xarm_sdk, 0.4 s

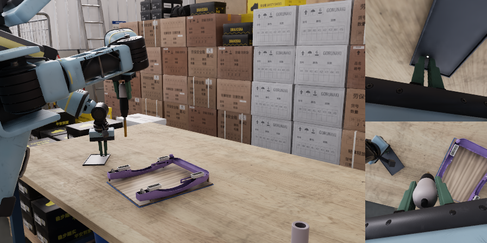R 546 74 317, 18 10 -98, 46 -89 0, 35. L 578 320 17, 8 13 -99, -84 55 0, 8. Base. Camera -234 -1089 514, 67 71 -22, 72 -69 -2
right.set_servo_cartesian([545.7, 73.6, 316.7, -179.9, -12.0, 27.1])
right.set_gripper_position(273)
left.set_servo_cartesian([577.6, 319.6, 17.1, 180.0, 8.7, -123.1])
left.set_gripper_position(65)
base.move(0.0, 0.0, 0.0)

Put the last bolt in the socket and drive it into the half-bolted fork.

right.set_servo_cartesian([545.4, 73.5, 318.0, -179.9, -12.0, 27.1])
right.set_gripper_position(0)
left.set_servo_cartesian([576.8, 319.2, 15.4, 180.0, 8.7, -123.1])
left.set_gripper_position(3)
base.move(-0.1, 0.0, 0.0)
